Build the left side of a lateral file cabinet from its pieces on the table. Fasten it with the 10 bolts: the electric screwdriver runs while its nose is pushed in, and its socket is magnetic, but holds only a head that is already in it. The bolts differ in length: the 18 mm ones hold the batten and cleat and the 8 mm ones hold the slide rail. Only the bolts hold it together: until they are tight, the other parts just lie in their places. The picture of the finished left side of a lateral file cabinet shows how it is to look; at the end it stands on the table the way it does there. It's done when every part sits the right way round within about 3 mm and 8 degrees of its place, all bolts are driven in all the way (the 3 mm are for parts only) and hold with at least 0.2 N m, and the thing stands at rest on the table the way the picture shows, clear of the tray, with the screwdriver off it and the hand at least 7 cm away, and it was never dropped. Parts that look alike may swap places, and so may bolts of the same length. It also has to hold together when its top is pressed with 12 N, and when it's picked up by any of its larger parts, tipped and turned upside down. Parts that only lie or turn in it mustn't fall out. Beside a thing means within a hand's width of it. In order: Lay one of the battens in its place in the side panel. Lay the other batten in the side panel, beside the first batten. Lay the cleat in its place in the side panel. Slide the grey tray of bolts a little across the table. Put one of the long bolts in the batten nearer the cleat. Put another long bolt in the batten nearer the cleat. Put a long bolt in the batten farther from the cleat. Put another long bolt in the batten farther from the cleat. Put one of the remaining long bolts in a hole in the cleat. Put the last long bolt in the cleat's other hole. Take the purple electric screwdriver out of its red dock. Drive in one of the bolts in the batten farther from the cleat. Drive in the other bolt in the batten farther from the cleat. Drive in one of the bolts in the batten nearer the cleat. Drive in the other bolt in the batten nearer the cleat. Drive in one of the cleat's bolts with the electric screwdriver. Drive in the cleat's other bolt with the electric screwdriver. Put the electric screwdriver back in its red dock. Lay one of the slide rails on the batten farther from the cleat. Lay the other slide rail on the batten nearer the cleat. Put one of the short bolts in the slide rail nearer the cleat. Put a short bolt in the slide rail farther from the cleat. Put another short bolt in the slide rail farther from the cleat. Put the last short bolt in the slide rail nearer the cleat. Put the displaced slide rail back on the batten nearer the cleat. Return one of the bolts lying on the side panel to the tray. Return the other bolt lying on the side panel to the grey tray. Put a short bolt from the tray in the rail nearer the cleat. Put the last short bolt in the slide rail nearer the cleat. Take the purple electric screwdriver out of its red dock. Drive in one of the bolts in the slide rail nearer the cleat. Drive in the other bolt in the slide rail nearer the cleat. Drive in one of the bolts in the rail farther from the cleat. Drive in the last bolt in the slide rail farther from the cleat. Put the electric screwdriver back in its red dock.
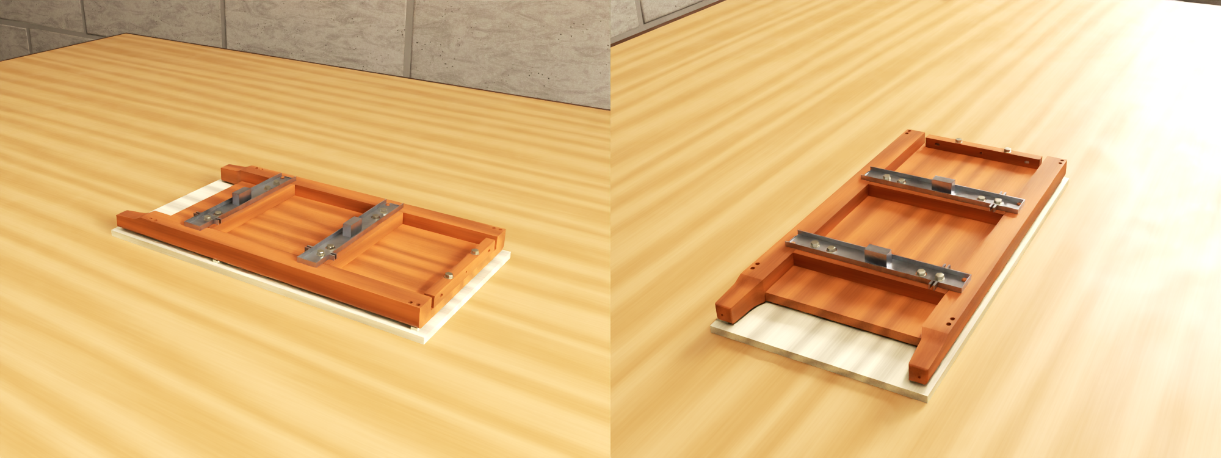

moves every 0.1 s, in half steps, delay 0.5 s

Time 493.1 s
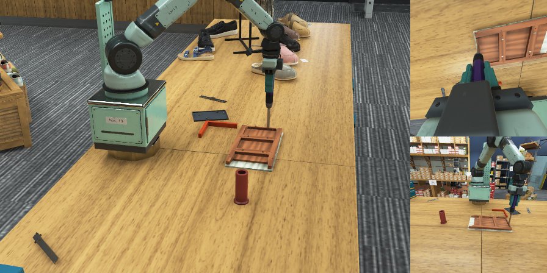C524 R555671737500600500475500403027e492564718

hold
hold
R500510500
hold
hold
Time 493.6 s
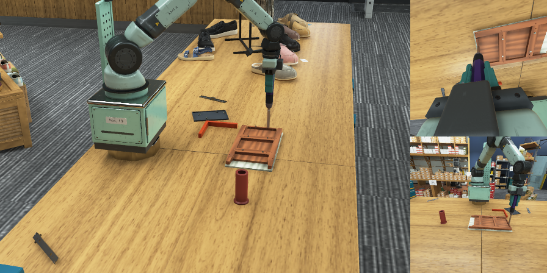C524 R555671737500600500475500403027e492564718

hold
hold
hold
hold
R500510498
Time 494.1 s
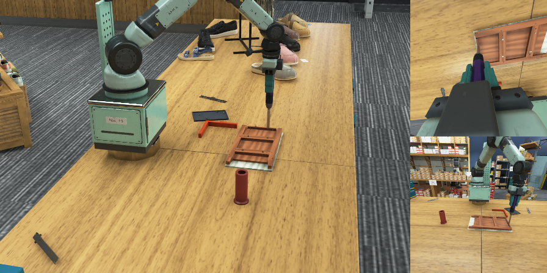C524 R555672737500600500475500403027e493564718

hold
hold
R500510500
R500508500
hold
